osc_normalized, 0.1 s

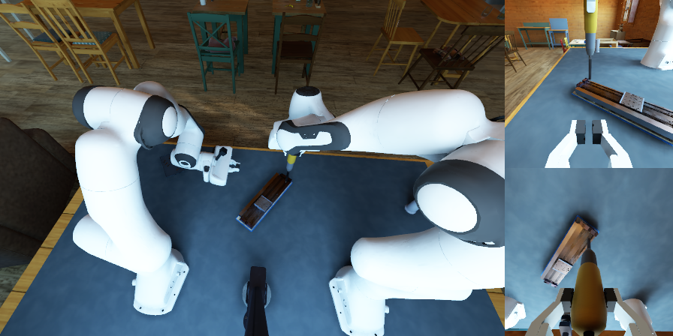R 477 -103 245, -1 0 -100, 3 -100 0, 35. L 481 130 118, 0 -99 -15, -100 0 0, 8. Camera -87 7 904, 58 5 -81, 9 -100 0

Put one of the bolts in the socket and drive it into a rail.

[-0.001, -0.001, -0.007, 0.000, 0.000, 0.000, 1.00, 0.000, 0.000, 0.000, 0.000, 0.000, 0.000, 0.78]
